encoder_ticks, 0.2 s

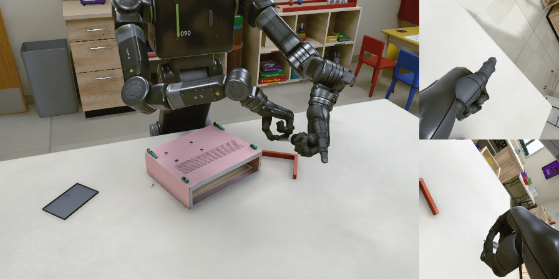R joints 51 5 -56 82 54 -61 -35, 497 126 214, 29 10 -95, 7 99 12, 0, tips 19 39 106, 19 51 108, 7 45 63, -10 43 56, -22 42 51. L joints 62 15 -39 58 64 -65 96, 677 46 307, 14 -94 -31, -56 -33 76, 0, tips 65 -95 80, 22 -39 74, 5 -32 66, -12 -31 66, -29 -46 77. Torso joints 393. Base. Camera 1318 -379 792, -81 28 -52, 32 95 0
2631,2110,1410,2977,2665,1356,1652,0,19,39,106,19,51,108,7,45,63,-10,43,56,-22,42,51,2748,2222,1599,2704,2778,1311,3139,0,65,-95,80,22,-39,74,5,-32,66,-12,-31,66,-29,-46,77,393,0,0,2048

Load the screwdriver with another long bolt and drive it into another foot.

2631,2115,1411,2986,2666,1351,1656,0,19,43,104,20,47,105,7,45,62,-10,43,56,-21,42,51,2750,2222,1597,2706,2775,1305,3148,0,64,-96,80,22,-40,71,5,-35,62,-11,-32,63,-29,-46,75,394,0,0,2048
